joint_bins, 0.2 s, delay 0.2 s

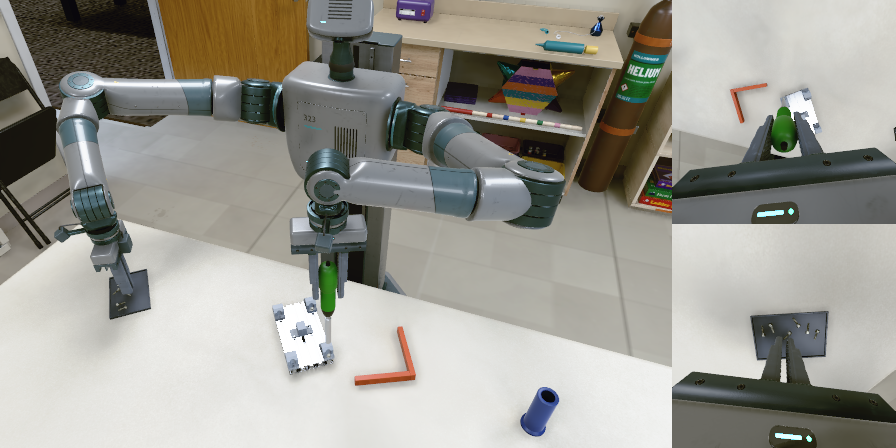R joints 108 58 -123 107 -86 70 106, 561 -387 38, -1 0 -100, -87 -50 1, 9. L joints 105 36 -88 105 -76 97 -84, 570 159 238, 0 0 -100, 43 -90 0, 36. Torso joints 600. Base. Camera 1135 379 889, -73 -27 -63, -35 94 1

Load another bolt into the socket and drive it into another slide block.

130 128 125 128 130 126 156 19 128 128 128 128 128 128 128 53 128 128 128 128
